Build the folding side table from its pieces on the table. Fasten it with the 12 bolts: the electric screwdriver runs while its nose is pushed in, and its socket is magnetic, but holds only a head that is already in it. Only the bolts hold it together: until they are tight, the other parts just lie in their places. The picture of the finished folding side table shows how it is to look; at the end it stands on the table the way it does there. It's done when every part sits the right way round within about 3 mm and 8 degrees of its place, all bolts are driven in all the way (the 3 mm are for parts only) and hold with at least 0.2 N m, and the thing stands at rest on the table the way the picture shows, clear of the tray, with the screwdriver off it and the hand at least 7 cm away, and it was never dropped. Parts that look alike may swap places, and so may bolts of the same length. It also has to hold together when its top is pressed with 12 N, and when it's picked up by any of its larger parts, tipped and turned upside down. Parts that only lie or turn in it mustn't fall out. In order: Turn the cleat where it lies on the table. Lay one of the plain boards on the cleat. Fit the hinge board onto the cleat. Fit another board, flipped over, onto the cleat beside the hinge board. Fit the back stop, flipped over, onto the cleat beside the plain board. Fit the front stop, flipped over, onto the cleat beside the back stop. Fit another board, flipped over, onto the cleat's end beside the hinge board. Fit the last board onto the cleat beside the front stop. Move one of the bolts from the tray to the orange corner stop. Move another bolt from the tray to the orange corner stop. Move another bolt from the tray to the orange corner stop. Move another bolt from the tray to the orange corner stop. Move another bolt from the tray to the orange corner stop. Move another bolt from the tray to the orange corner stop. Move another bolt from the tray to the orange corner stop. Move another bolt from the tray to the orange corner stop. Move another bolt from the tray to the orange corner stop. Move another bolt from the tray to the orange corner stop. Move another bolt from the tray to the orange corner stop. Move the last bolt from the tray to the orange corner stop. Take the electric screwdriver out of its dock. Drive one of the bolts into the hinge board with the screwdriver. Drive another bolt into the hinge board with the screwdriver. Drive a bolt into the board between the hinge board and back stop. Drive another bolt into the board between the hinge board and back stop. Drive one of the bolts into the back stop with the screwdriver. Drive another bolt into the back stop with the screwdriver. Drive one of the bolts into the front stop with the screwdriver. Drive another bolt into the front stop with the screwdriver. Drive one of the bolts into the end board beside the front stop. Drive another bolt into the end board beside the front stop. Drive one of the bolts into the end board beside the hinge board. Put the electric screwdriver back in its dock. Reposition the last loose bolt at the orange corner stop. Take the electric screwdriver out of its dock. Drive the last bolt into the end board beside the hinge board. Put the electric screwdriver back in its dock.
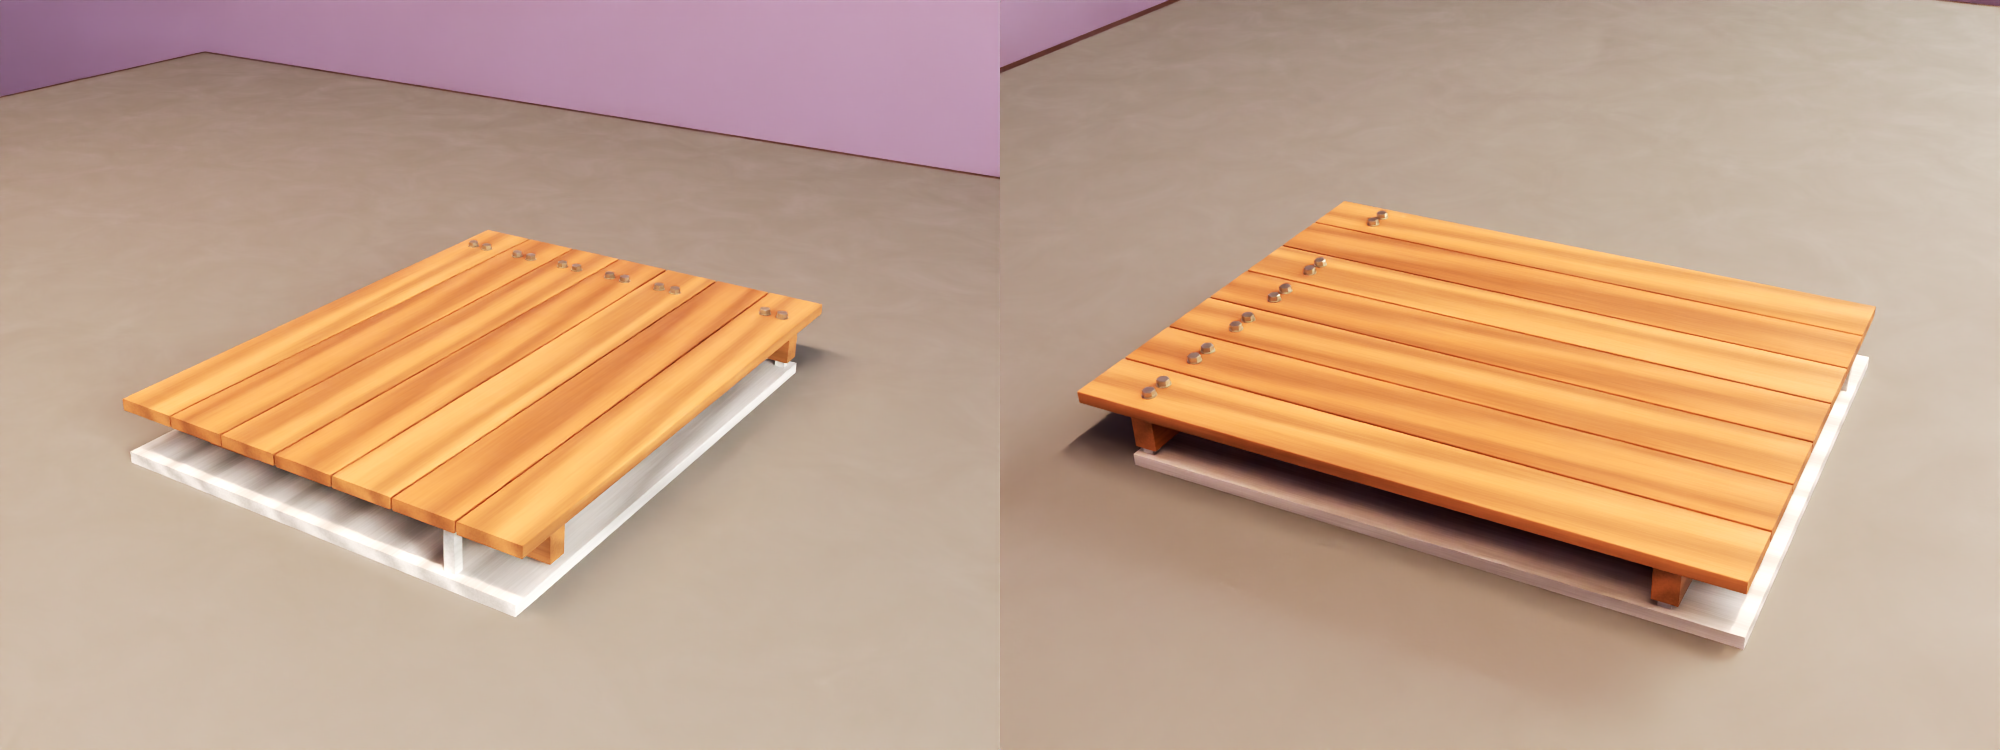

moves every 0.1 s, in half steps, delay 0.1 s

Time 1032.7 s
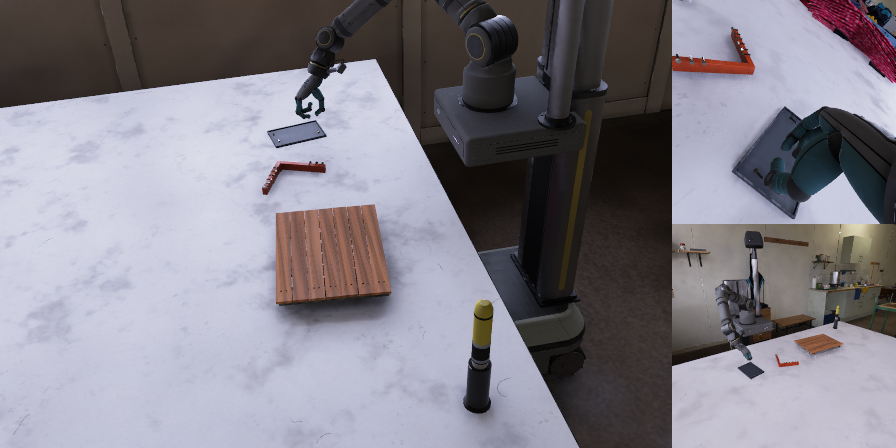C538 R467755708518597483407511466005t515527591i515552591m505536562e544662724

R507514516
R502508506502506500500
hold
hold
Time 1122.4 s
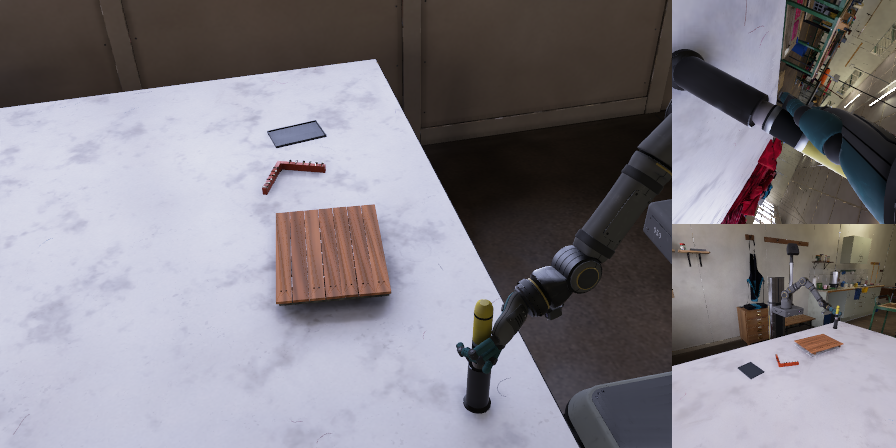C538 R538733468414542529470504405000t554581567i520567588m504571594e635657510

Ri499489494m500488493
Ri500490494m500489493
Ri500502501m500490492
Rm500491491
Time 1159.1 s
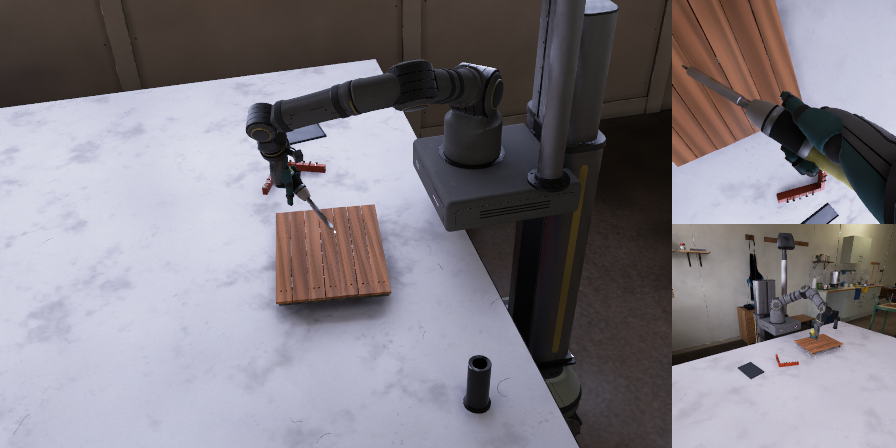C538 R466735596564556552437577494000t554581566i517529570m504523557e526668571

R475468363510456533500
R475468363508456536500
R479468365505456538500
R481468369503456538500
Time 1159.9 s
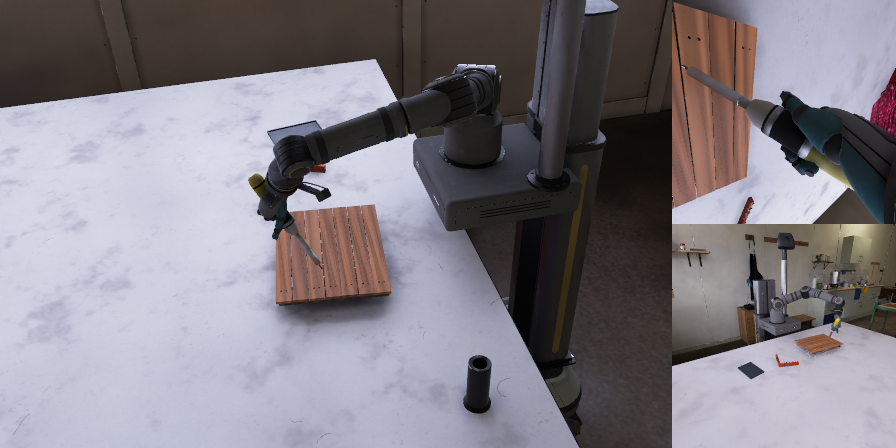C538 R456727554508565576421550465000t554581566i517529570m504523557e544672559

R496510466
R497512486
Ri500499492
R500502502498498500500
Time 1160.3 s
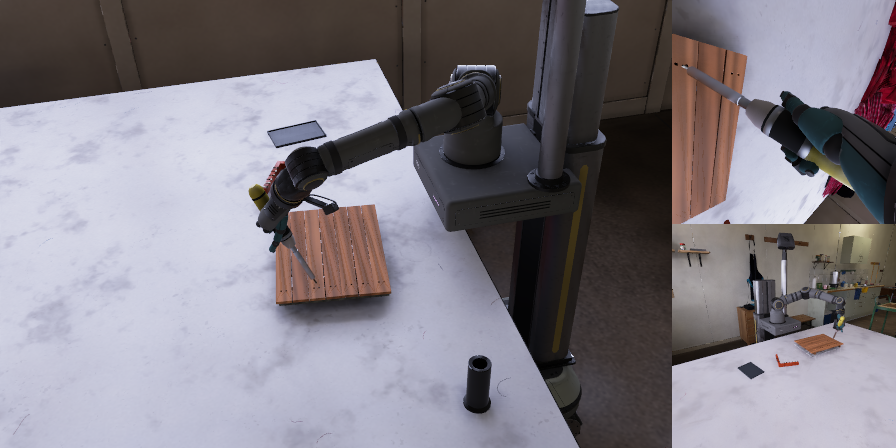C538 R455728548498566575420544459000t555581566i518529569m504523557e545673558

hold
R500498502
R500498502498500500500
hold
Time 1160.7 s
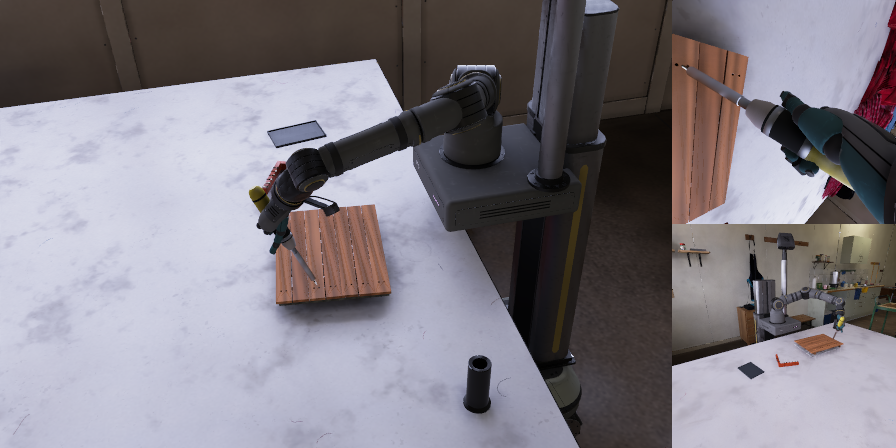C538 R455729548498566575421544458000t555581566i517529569m504523556e546673558

hold
hold
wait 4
Re489478511
Re479460521
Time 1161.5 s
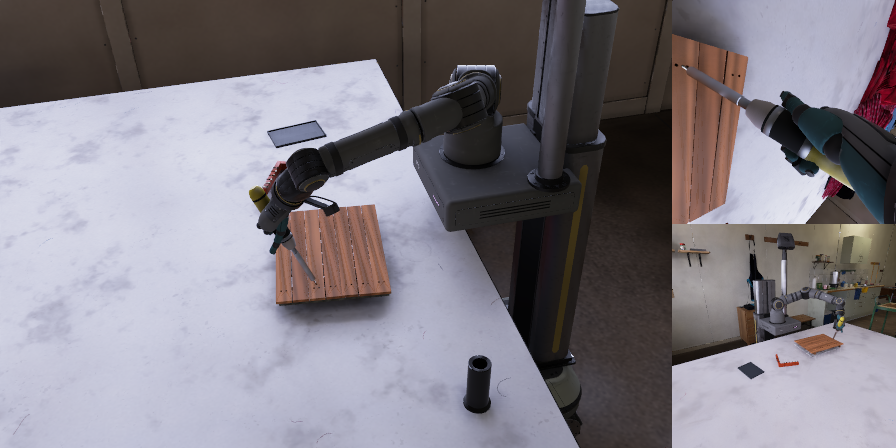C538 R455729548498566575420544458000t555581566i517529569m504523556e546673558

Re470446532
Re467446538
Re463450541
Re461454543
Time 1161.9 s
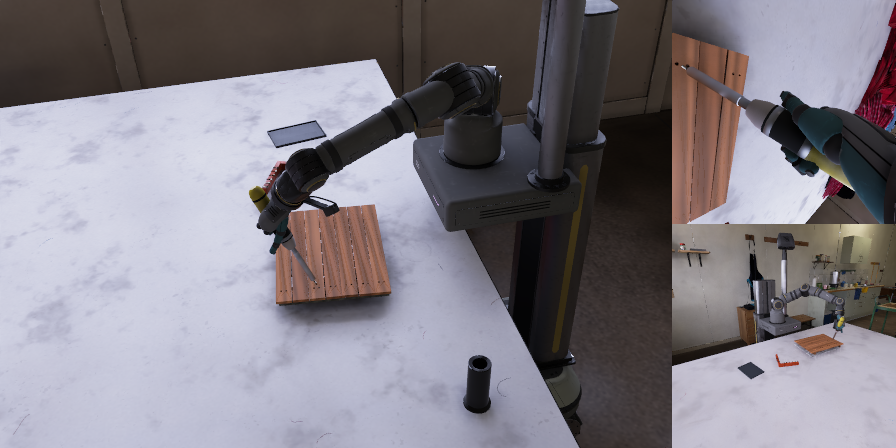C538 R455729549498566575420544459000t555581566i517529569m504523556e542667562

Re459460543
Re457464543
Re455470545
Re455476545
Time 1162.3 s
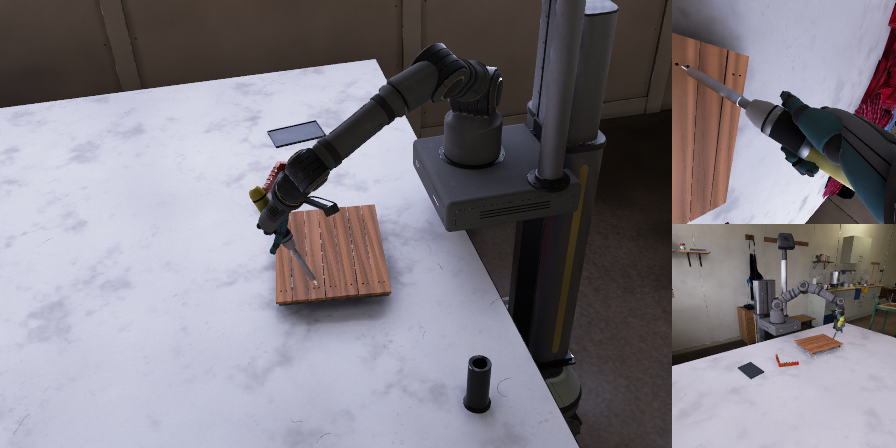C538 R455729549498566575420544459000t555581566i517529569m504523556e537660569

R498496500
hold
hold
R500498500498500498500
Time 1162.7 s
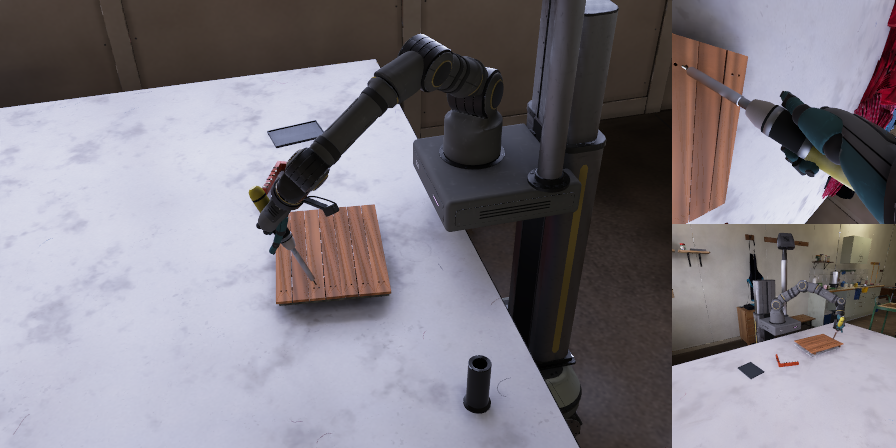C538 R455729548498566575420544459000t555581566i517529569m504523556e531658574

hold
hold
hold
hold
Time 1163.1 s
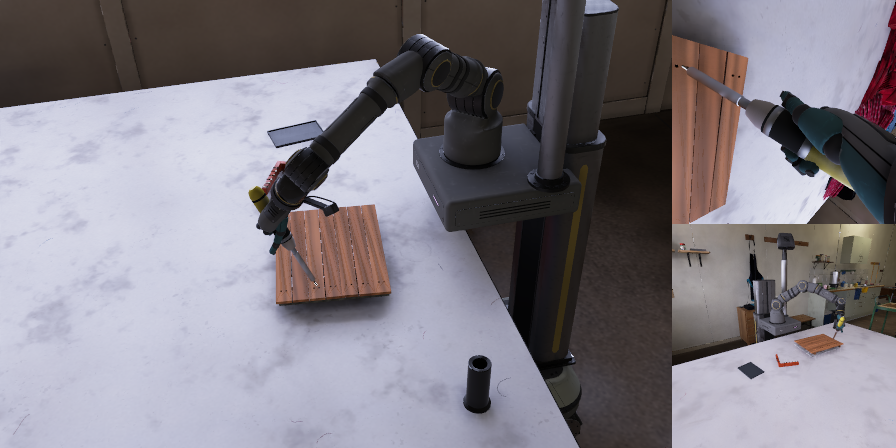C538 R455729548498567575421544458000t555581566i517529569m504523556e531658574

hold
hold
hold
hold
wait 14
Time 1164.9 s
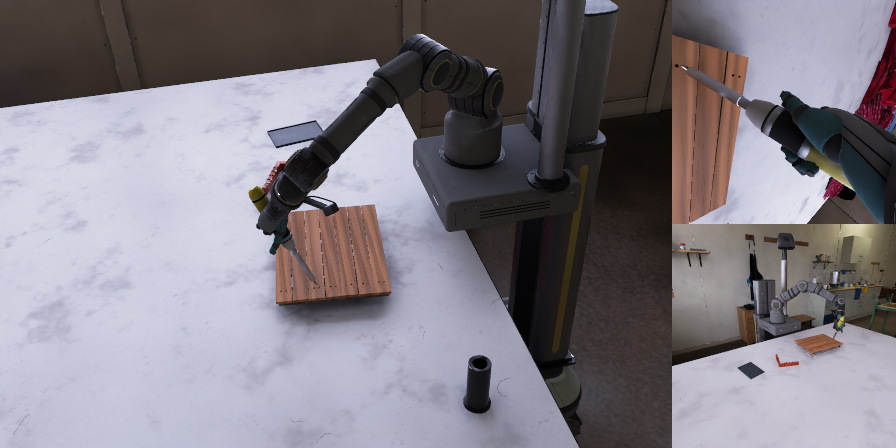C538 R455729548498567575421544458000t555581566i517529569m504523556e531658574

hold
hold
hold
hold
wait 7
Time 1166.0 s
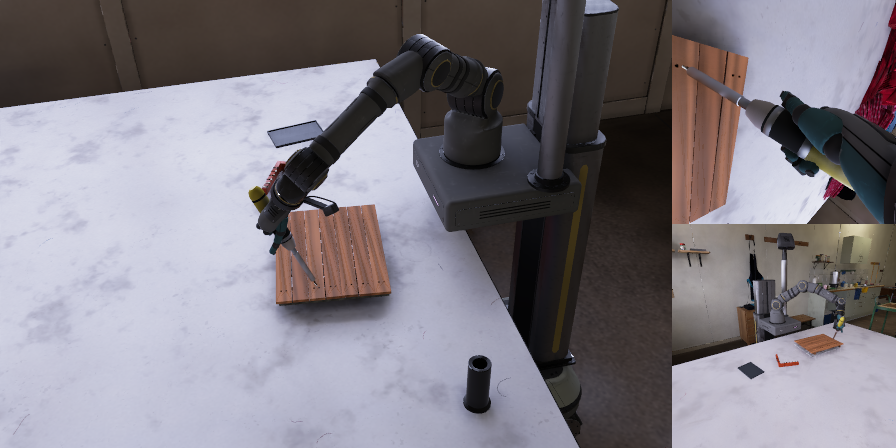C538 R455729548498567575421544458000t555581566i517529569m504523556e531658574

hold
hold
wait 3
R500498506
R505502514
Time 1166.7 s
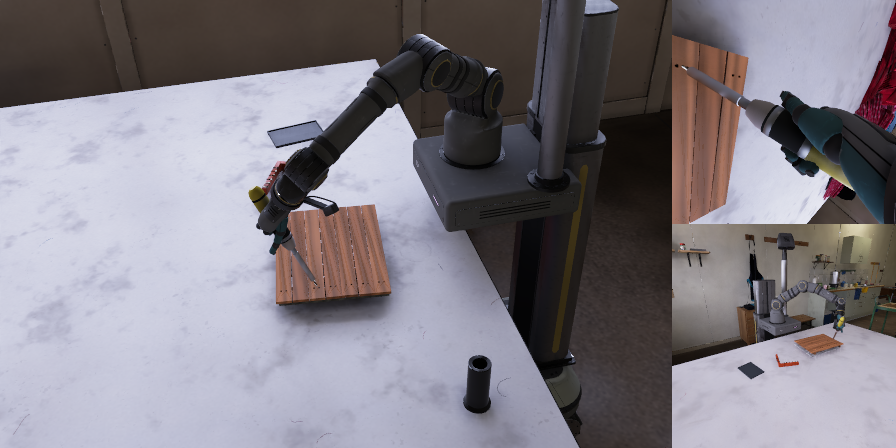C538 R455729548498567575421545458000t555581566i517529569m504523556e531658574

R507506518
R507506516
R505502510
hold
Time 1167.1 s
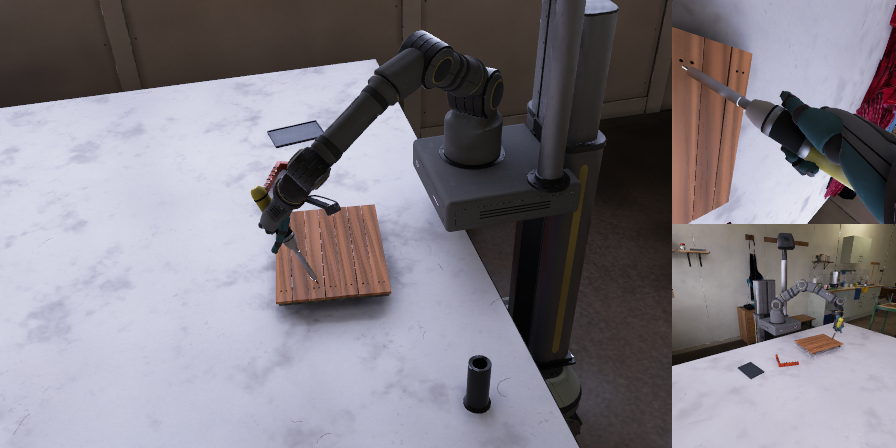C538 R456730550498567575421544458000t555581566i517529569m504523556e531656575

hold
hold
hold
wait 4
R500500502
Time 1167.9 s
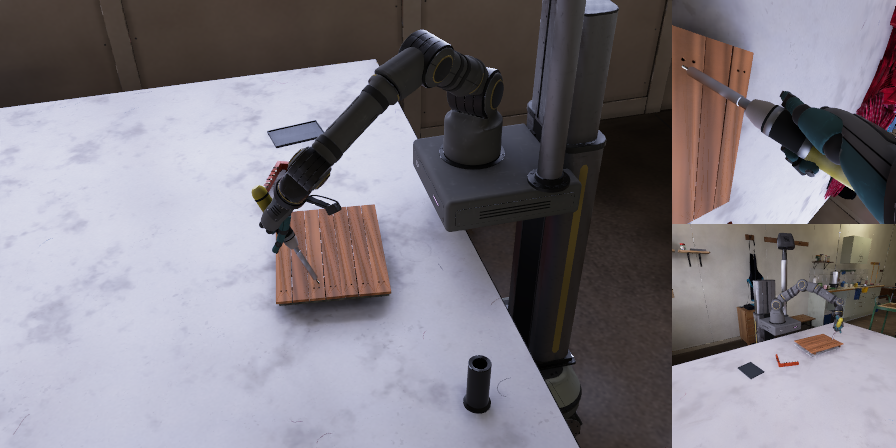C538 R456730551498567575421544458000t555581566i517529569m504523556e532656575

hold
R500502502
hold
R498502502
hold
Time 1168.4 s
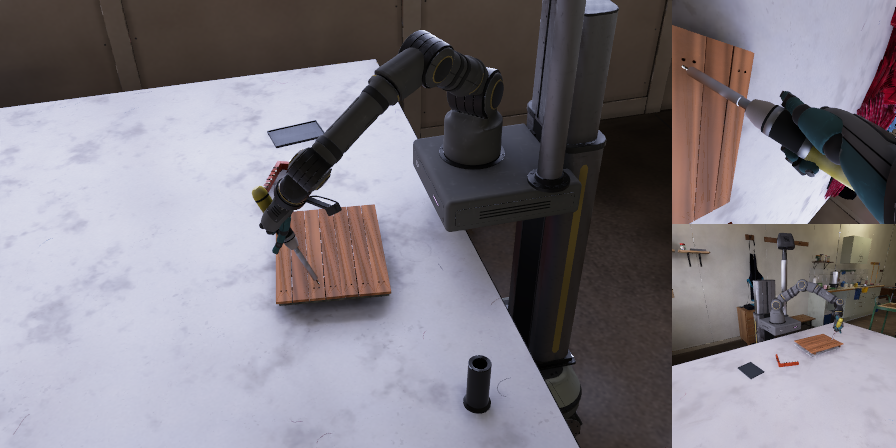C538 R456730551498567575421544458000t555581566i517529569m504523556e532656575

R498500502
R500500502
R500502502
R500502502
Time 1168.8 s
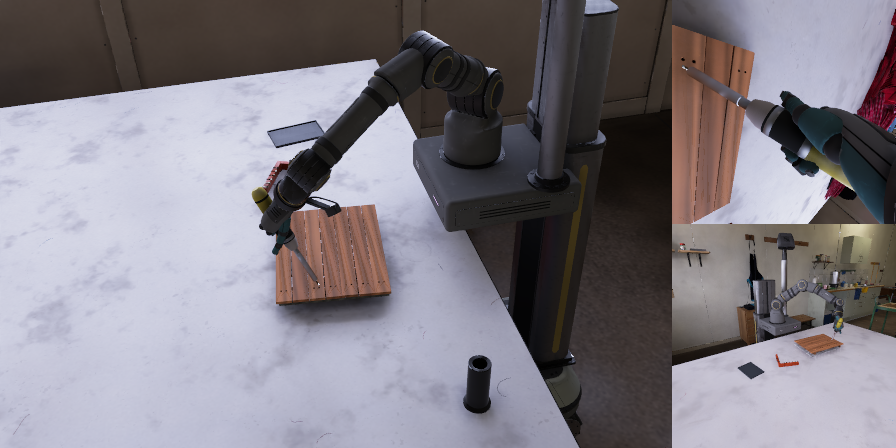C538 R456731551498567575421544458000t555581566i517529569m504523556e531656575

R500502502
R500498502
hold
hold
hold
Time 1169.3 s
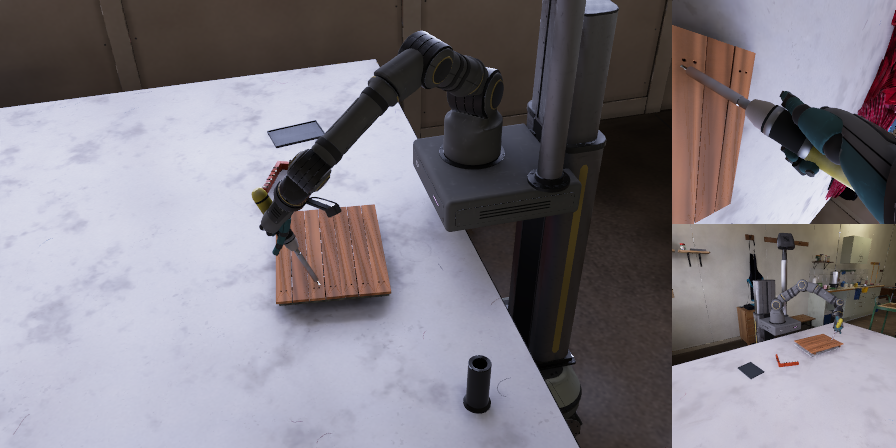C538 R456731551498567574421545458000t555581566i517529569m504523556e531656575

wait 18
R498496502500500502500
hold
R498492500
R496488496
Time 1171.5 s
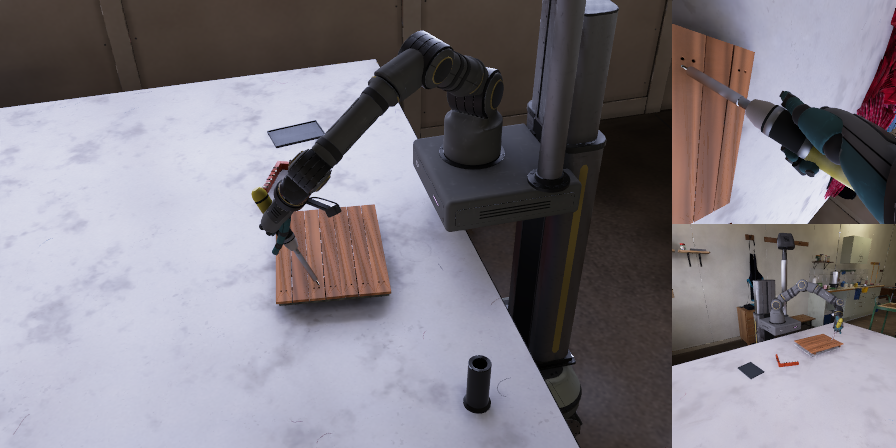C538 R456731551498566575420544459000t555581566i517529569m504523556e532656575

R495484492
R493484490
R495486492
hold
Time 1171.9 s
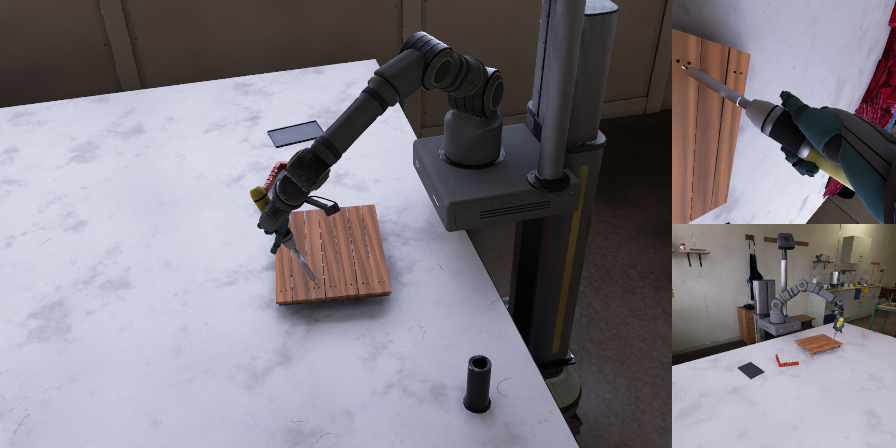C538 R455729549498566575420544459000t555581566i517529569m504523556e531657575

R498494500
hold
hold
hold
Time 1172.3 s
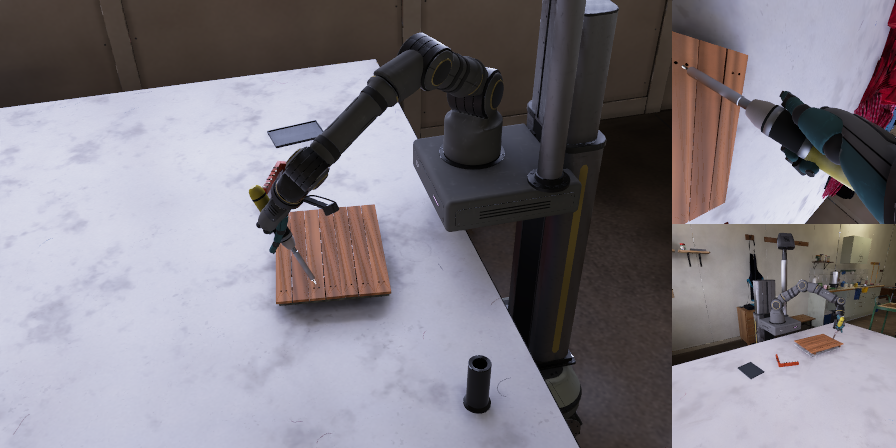C538 R455729549498566575420544459000t555581566i517529569m504523556e531657575

hold
hold
hold
hold
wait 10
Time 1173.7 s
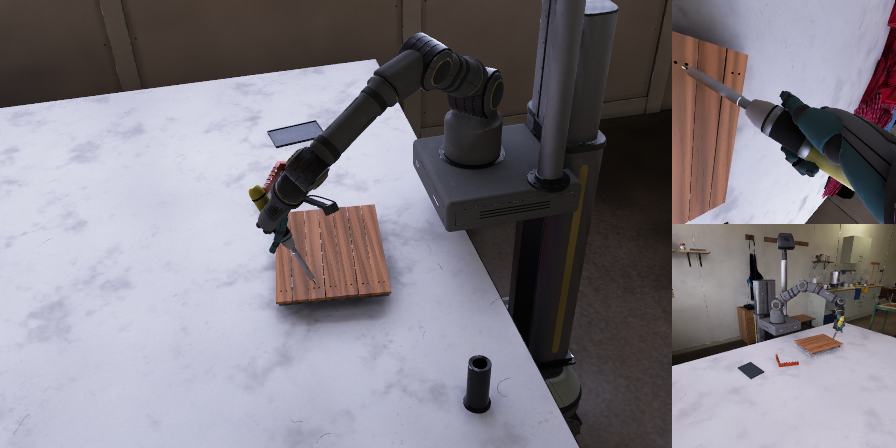C538 R455729549498566575420544459000t555581566i517529569m504523556e531657575

hold
hold
hold
hold
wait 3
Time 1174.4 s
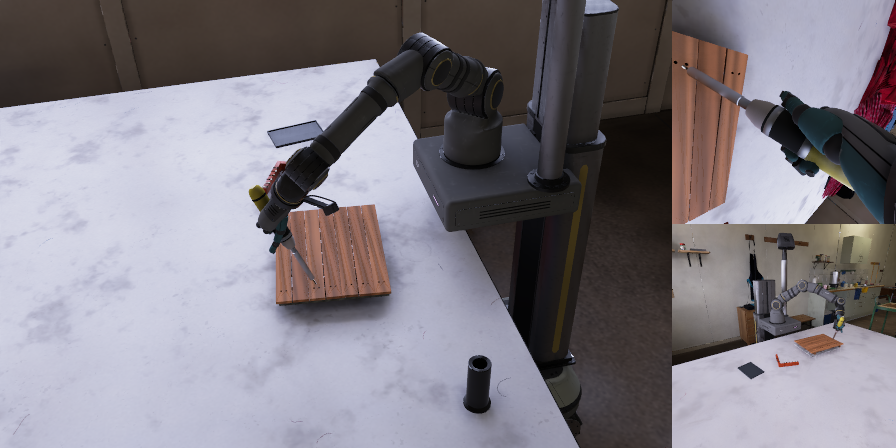C538 R455729549498566575420544459000t555581566i517529569m504523556e531657575

hold
hold
hold
hold
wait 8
